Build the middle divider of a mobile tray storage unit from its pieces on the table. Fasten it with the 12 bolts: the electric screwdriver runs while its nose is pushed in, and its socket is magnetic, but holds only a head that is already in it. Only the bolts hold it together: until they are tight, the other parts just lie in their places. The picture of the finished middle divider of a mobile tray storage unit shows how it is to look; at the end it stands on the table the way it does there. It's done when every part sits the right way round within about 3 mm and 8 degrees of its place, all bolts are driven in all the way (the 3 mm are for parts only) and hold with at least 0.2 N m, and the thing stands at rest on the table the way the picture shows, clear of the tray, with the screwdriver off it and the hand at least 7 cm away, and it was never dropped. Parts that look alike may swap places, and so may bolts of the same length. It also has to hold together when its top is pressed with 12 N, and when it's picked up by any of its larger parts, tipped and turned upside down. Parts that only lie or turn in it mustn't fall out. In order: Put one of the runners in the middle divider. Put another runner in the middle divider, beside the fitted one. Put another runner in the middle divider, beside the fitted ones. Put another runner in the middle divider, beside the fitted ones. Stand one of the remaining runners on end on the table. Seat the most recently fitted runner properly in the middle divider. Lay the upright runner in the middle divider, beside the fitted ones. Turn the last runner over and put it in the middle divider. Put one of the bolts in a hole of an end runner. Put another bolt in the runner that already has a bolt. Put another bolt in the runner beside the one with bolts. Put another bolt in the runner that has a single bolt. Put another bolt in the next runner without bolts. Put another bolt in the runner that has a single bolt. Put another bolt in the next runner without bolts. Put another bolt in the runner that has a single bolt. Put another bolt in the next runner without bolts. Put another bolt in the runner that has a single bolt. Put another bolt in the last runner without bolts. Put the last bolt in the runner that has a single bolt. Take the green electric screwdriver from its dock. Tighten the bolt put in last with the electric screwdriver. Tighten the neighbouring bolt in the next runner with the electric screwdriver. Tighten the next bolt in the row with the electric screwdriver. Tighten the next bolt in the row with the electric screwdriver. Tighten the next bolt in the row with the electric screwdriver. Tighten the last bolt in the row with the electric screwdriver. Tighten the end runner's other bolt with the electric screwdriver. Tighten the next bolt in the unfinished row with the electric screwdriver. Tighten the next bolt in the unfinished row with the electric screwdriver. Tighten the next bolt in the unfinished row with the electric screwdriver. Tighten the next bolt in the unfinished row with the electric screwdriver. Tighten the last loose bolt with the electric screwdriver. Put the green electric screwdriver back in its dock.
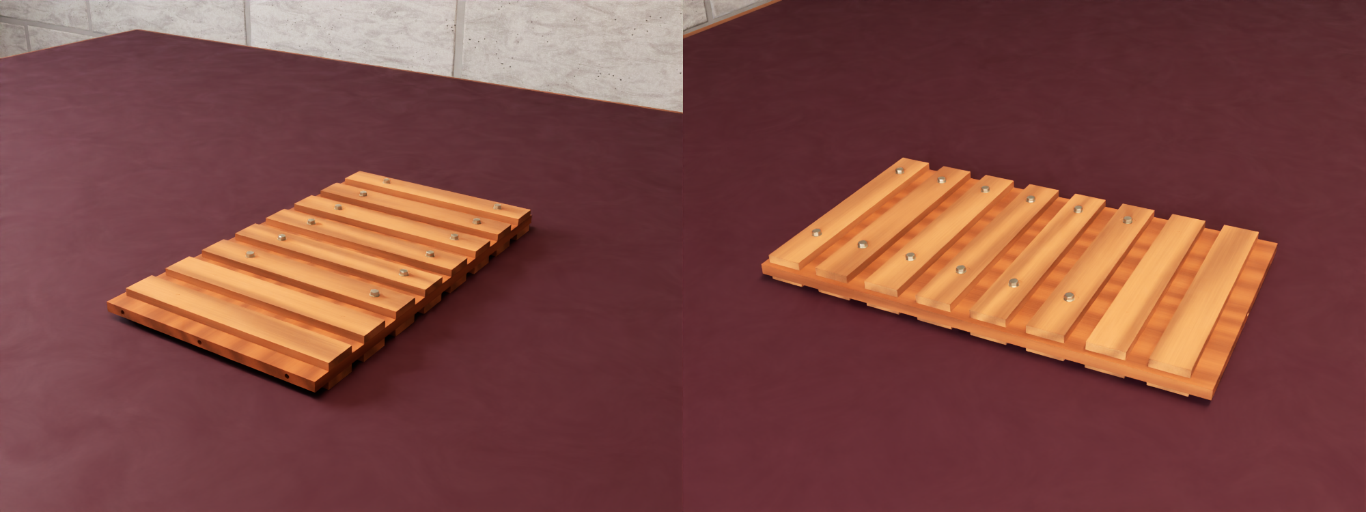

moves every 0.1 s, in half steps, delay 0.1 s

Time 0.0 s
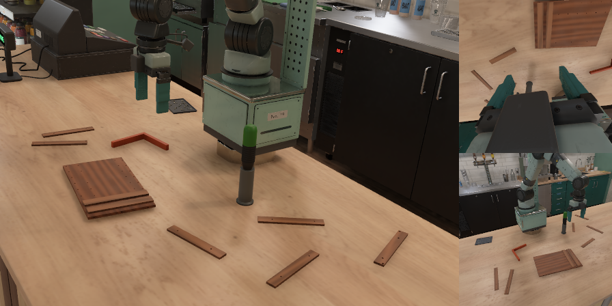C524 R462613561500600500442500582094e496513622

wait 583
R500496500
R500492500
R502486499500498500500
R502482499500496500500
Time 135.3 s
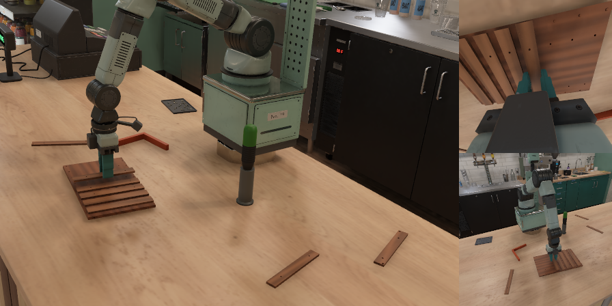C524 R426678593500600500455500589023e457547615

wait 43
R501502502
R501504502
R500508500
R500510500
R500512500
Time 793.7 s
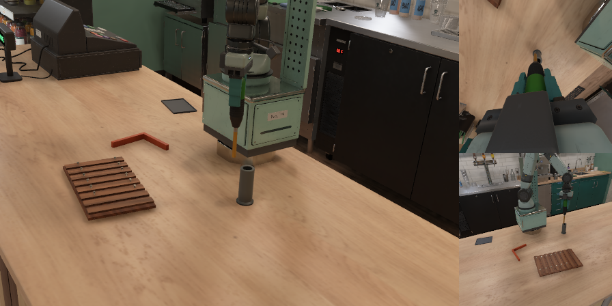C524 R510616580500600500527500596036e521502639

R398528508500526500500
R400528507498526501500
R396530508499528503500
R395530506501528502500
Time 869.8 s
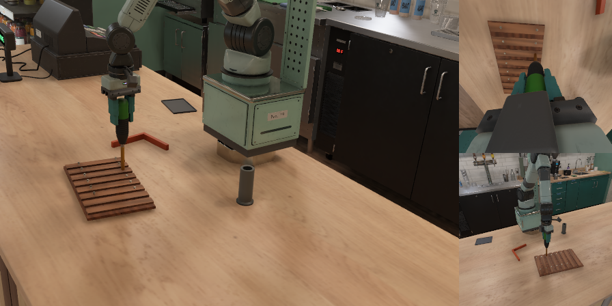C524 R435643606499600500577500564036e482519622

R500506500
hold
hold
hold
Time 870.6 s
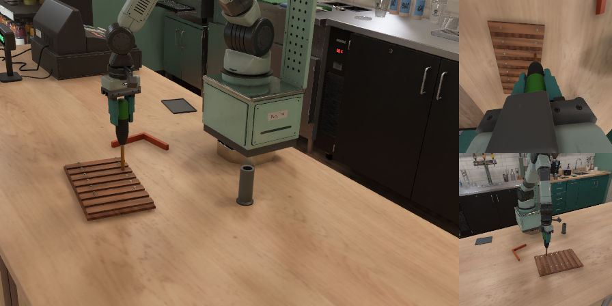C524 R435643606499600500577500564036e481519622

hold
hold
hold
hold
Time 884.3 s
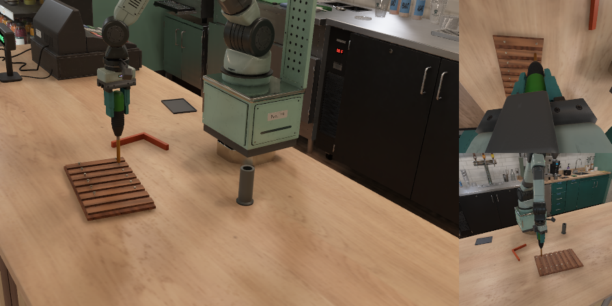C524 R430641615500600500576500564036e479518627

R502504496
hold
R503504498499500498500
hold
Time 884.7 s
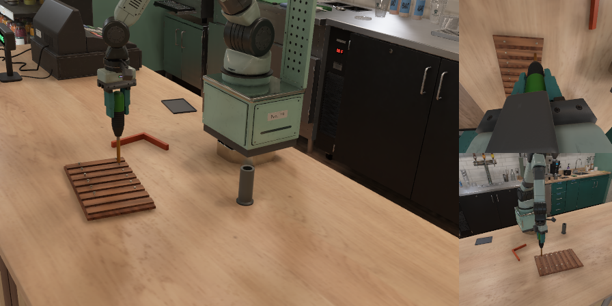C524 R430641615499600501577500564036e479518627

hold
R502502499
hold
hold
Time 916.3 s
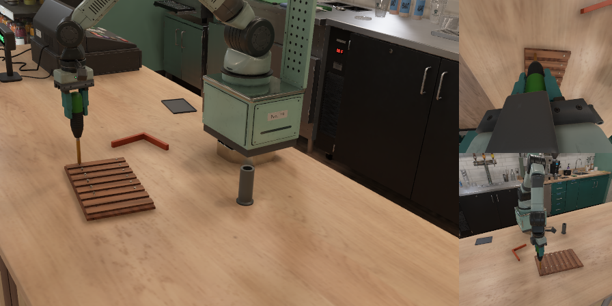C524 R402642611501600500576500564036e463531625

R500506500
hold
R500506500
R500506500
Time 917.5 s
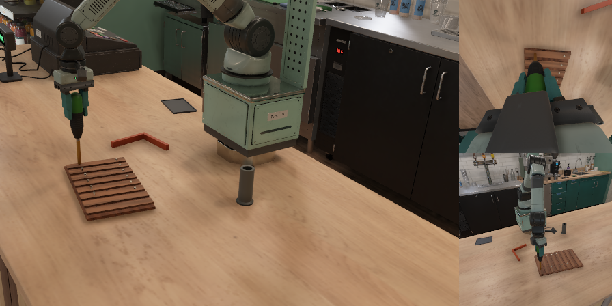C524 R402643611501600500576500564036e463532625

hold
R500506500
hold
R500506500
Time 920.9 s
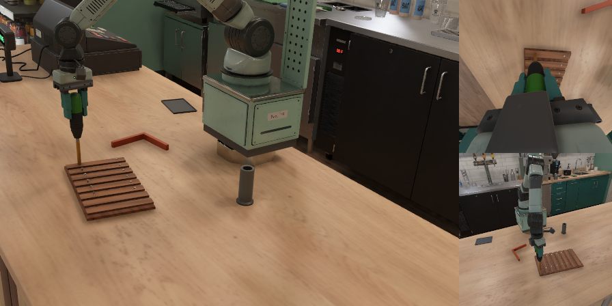C524 R401643613503600496576500565036e461532627

R472506535475502477500
R468510537475500477500
R468514537473500477500
R472514535474500478500
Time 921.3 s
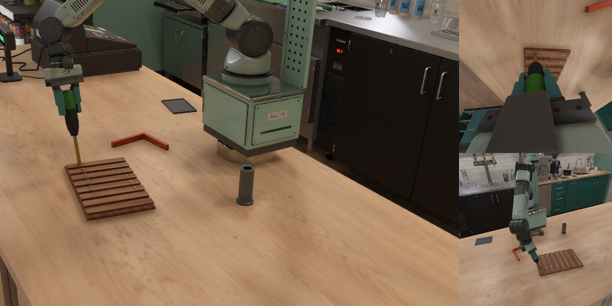C524 R395644620519596478576500564036e450537640

R477508527479500484500
R485498518488500491500
R492486507495500496500
R505480493504500502500
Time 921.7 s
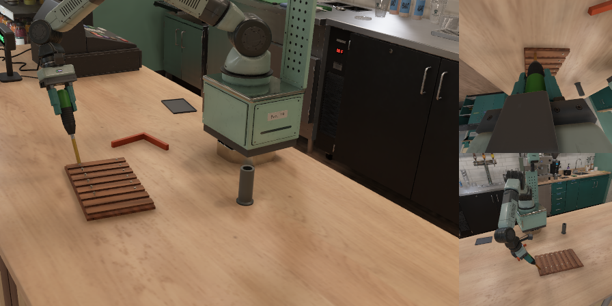C524 R391645625529589465577500564036e442547650

R517476474514500513500
R529478458523500519500
R536478447527500523500
R539482443530500524500
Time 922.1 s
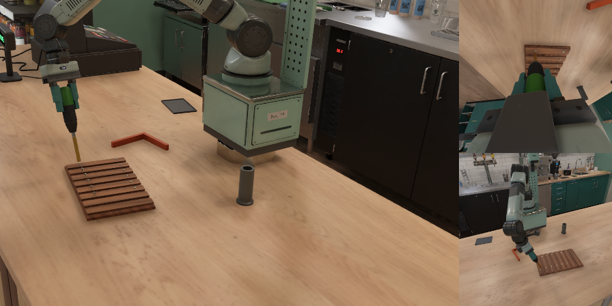C524 R395641619520595476577500564036e447540644

R537484444528500525500
R534488450526500522500
R527492459522500517500
R517496474514500513500
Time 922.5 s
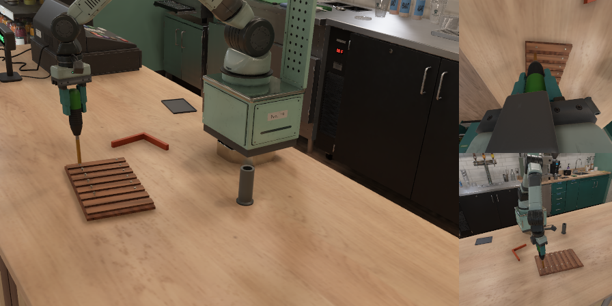C524 R403639608504600495577500564036e461531629

hold
R502496496
hold
hold
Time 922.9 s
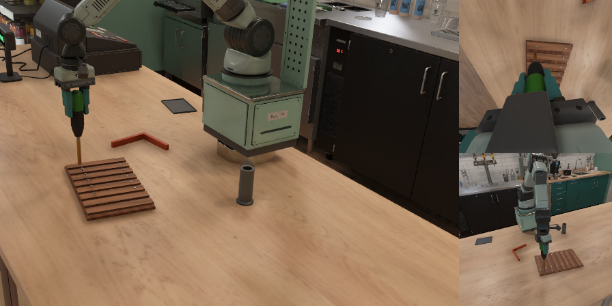C524 R404639605500600500577500564036e466530623

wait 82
R503500498
R506502494502500499500
R509504488
R510506485
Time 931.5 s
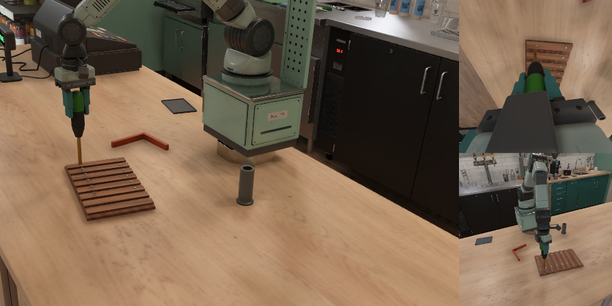C524 R405639605500600500577500564036e466530623

R509506488
R506506494
R502506499
R501504502
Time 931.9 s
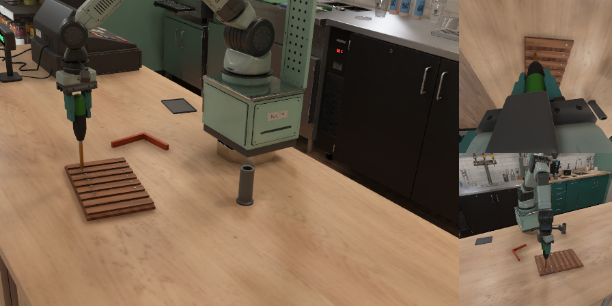C524 R406641603500600500577500564036e467530621

R501502502
R500502500
hold
hold
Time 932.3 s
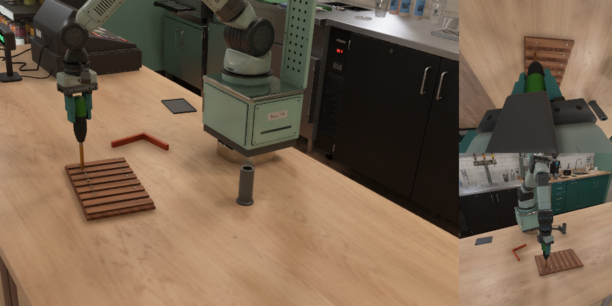C524 R407642603500600500577500564036e466531621

hold
hold
hold
hold
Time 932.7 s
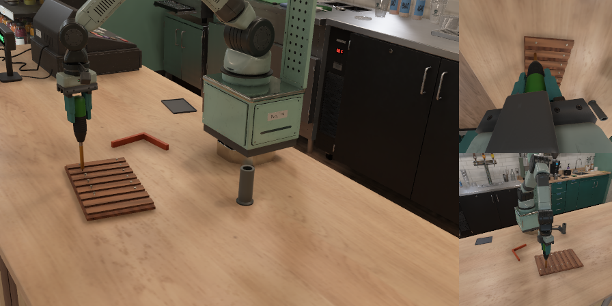C524 R406642603500600500577500564036e466531621

hold
hold
hold
R501502502
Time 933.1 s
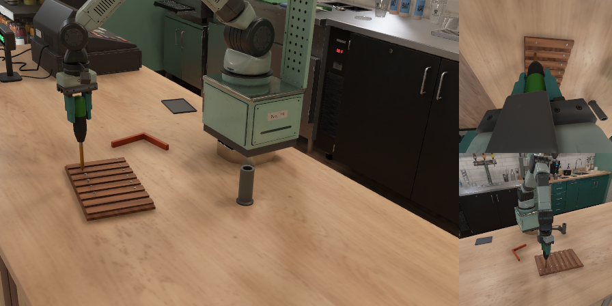C524 R406642603500600500577500564036e466531621

R500504500
R500506500
R500506500
hold
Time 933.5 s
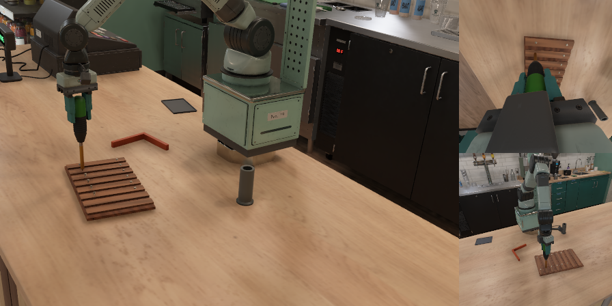C524 R407642603500600500577500564036e466531621

hold
R500506500
hold
R500506500
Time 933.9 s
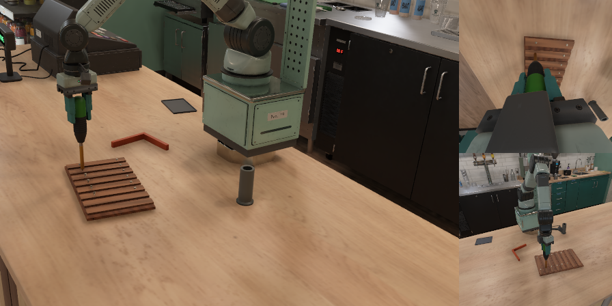C524 R407642603500600500577500564036e466531621

hold
R500506500
hold
R500506500
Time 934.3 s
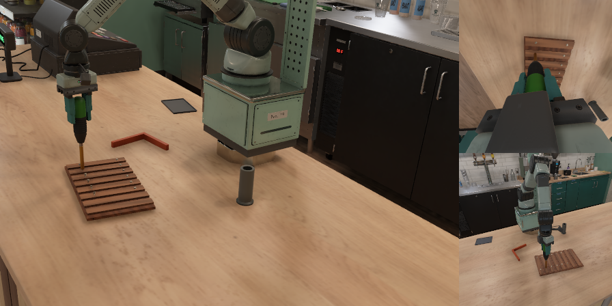C524 R406642603500600500577500564036e466531621

hold
hold
R500506500
hold
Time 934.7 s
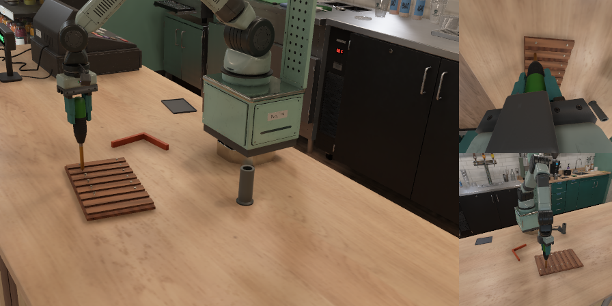C524 R406643603501600500577500564036e466531621

hold
R501506502
hold
hold
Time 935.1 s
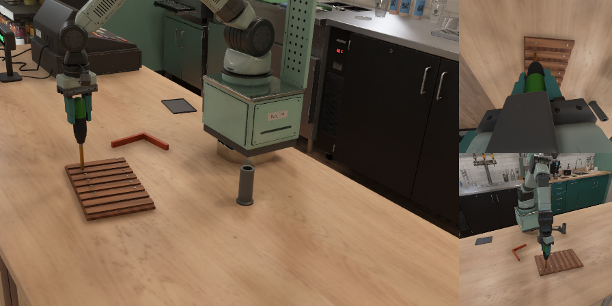C524 R406643603500600500577500564036e466531621

R500506500
hold
hold
R500506500
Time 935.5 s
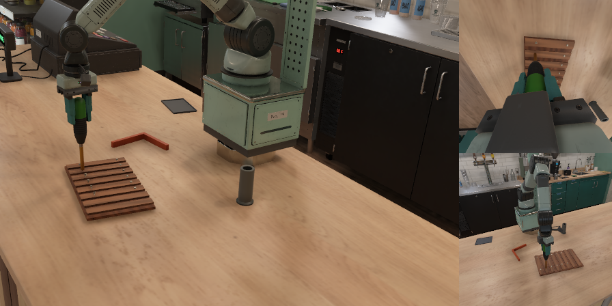C524 R406643603500600500577500564036e466531621

hold
hold
hold
R500506500
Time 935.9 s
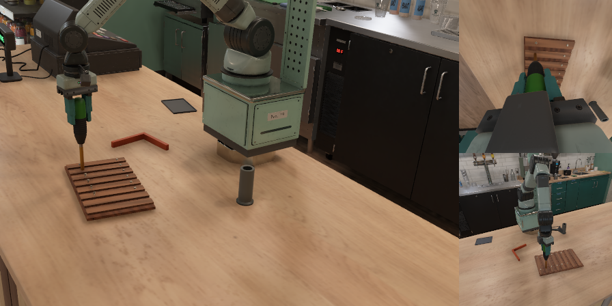C524 R406643603501600500577500564036e466532621

hold
hold
R500506500
hold
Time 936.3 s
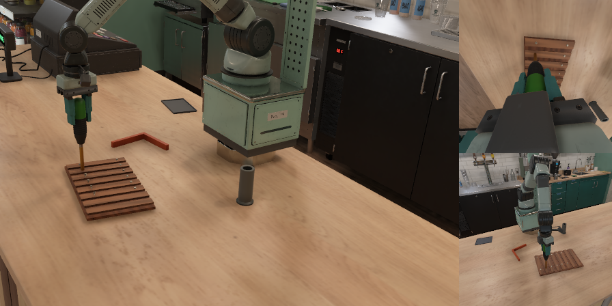C524 R406643603501600500577500564036e466532621

hold
R500506500
hold
hold
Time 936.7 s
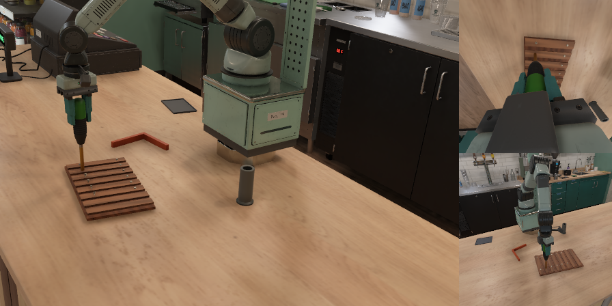C524 R406643603501600500577500564036e465532621

R500506500
hold
hold
hold
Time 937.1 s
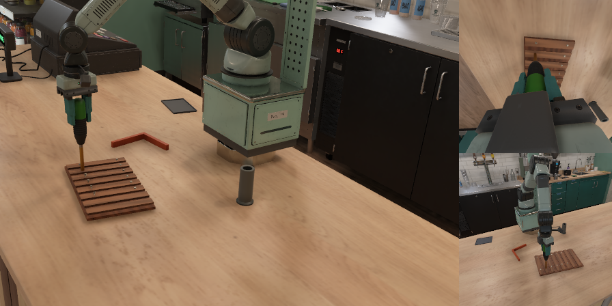C524 R406643603501600500577500564036e465532621

hold
R500508500
hold
R500506500
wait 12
Re502506492
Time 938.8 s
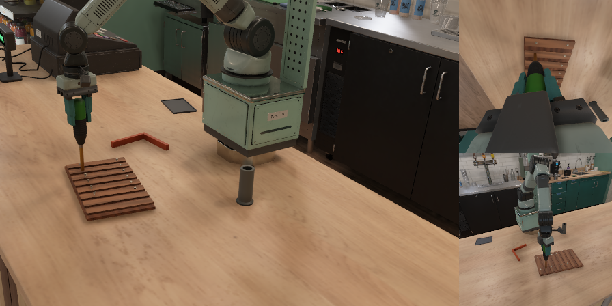C524 R406644603501600500577500564036e465532621

hold
R502508499
hold
hold
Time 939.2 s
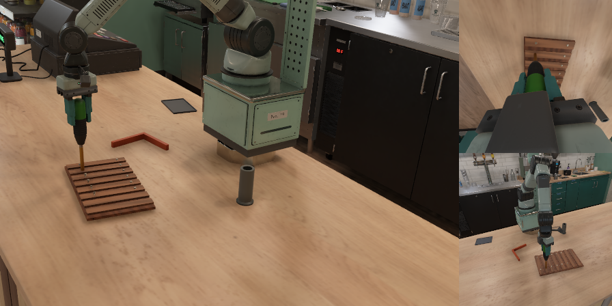C524 R406644603501600500577500564036e466532620

R503504498501500502500
R508502493505500504500
R514502485512500509500
R523504475520500514500
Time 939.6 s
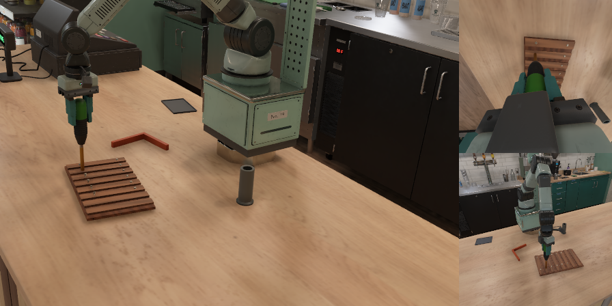C524 R407643602498600502577500564036e467532619

R529506470525500520500
R531510466526500522500
R529514467526500522500
R528516468526500522500
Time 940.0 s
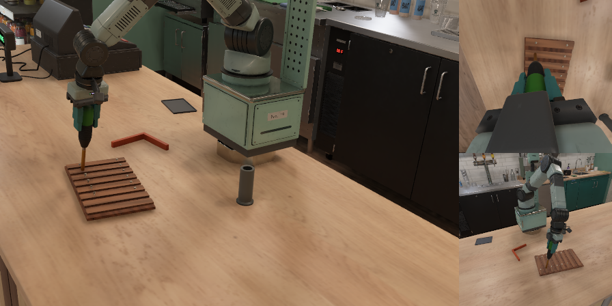C524 R413644595483597520577500564036e480534606

R525512472524500518500
R518504480518500515500
R510494490509500508500
R502484496503500501500
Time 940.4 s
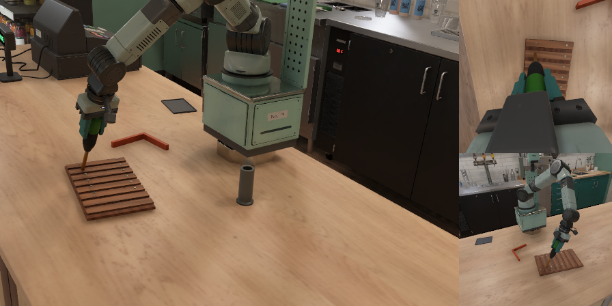C524 R417646590471590534577500564036e493541593

R491478505491500492500
R484480512481500483500
R476482519474500478500
R474482520472500475500
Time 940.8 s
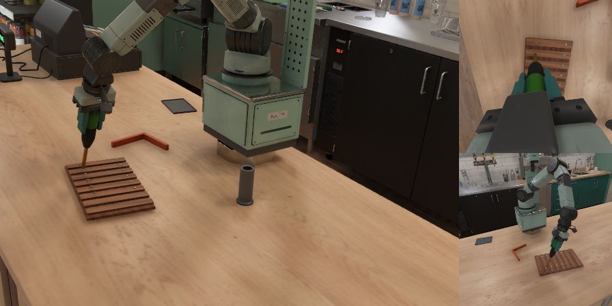C524 R415643592479594526577499564036e489537597

R474484522470500476500
R474488522470500476500
R478492518476500479500
R480494514482500485500
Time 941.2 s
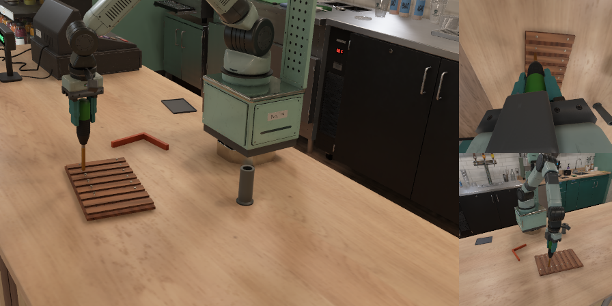C524 R410640596496600506576500564036e475531612

R491496505
R496498505496500498500
hold
R500498500
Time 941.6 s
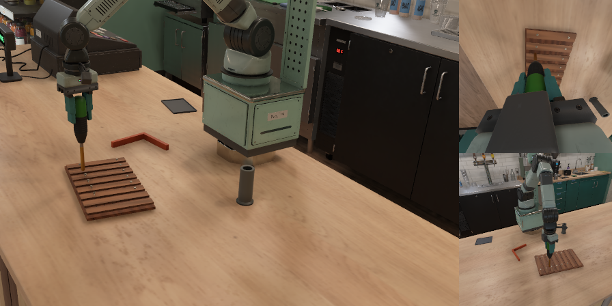C524 R408640597501600500576500565036e469531618

hold
hold
hold
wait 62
R502496496
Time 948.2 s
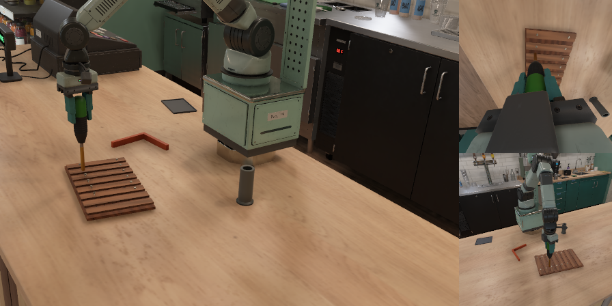C524 R408640597501600500576500565036e469531618

R507496492
R511498487
R512502484
R509504488
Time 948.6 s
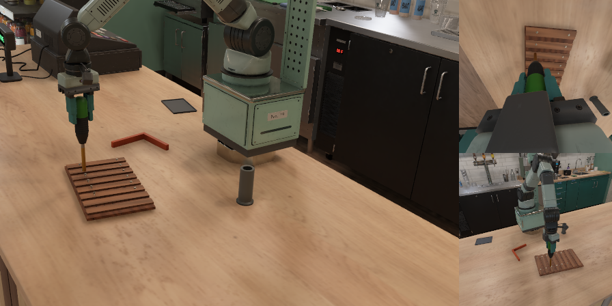C524 R410640595501600500576500564036e470531617

R505506493
R501504497
R499504498
hold
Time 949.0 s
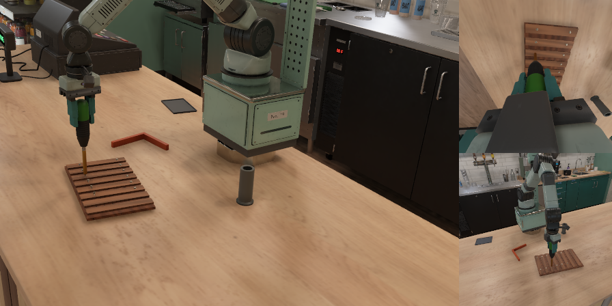C524 R411641594500600500576500565036e470531616

R501504502
hold
hold
R500502500
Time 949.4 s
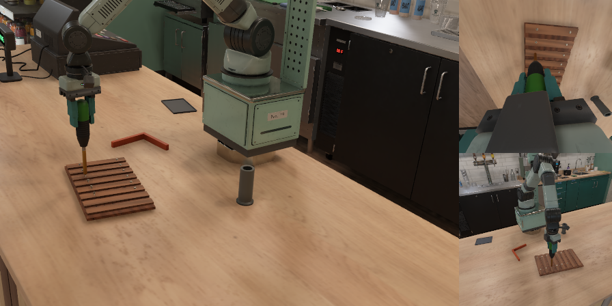C524 R411641594501600500576500565036e470531616

hold
hold
hold
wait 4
R501504502
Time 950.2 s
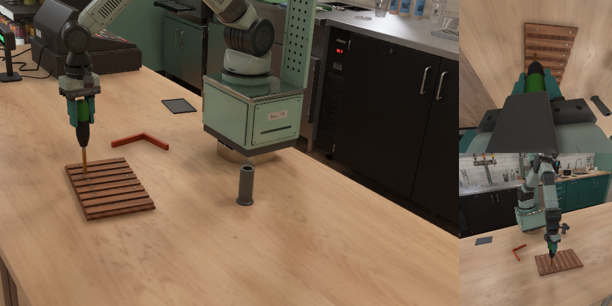C524 R411641594501600500576500565036e470531616

R499506503
hold
R501506502
R502506499501500502500
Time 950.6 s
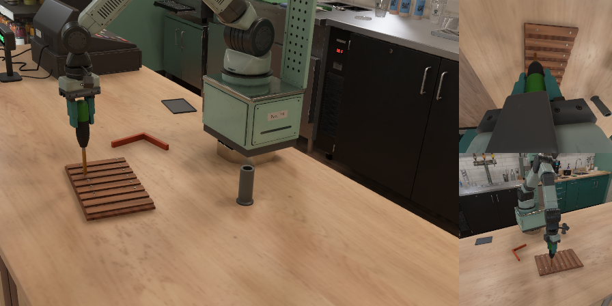C524 R410642594501600500576500564036e470532616

hold
R500506500
hold
hold
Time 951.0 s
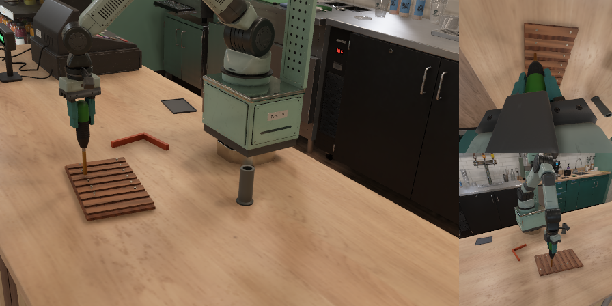C524 R411642594500600500576500564036e470532616

R500506500
R500508500
hold
hold
